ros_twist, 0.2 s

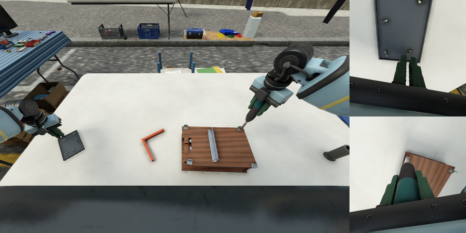R 491 -328 233, 0 -2 -100, -88 -47 1, 33. L 481 598 41, 0 -1 -100, -53 85 -1, 7. Base. Camera 154 0 612, 62 0 -78, 0 -100 0

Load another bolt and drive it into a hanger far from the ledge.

right_twist: {linear: {x: -0.001, y: 0.000, z: 0.019}, angular: {x: 0.04, y: -0.01, z: -0.04}}
right_gripper: {position: 0.000}
left_twist: {linear: {x: 0.000, y: 0.000, z: 0.000}, angular: {x: 0.00, y: 0.00, z: 0.00}}
left_gripper: {position: 0.009}
cmd_vel: {linear: {x: 0.000, y: 0.000}, angular: {z: 0.00}}
